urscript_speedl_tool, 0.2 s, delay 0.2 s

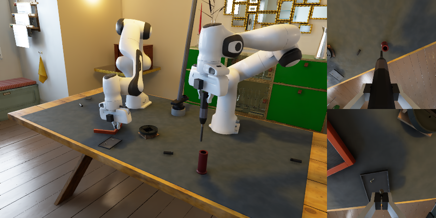R -242 550 1172, 9 99 -6, 83 -11 -54, 2. L 177 291 911, -1 100 0, 49 0 -87, 32. Camera 633, 1 35 94, 100 -3 0

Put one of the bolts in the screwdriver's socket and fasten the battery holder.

speedl(in_tool([0.083, -0.021, -0.025, -0.76, 0.21, 0.85]), a=5) # right
rq_move(255) # right
speedl(in_tool([0.019, -0.179, 0.010, -0.01, 0.00, -1.48]), a=5) # left
rq_move(254) # left
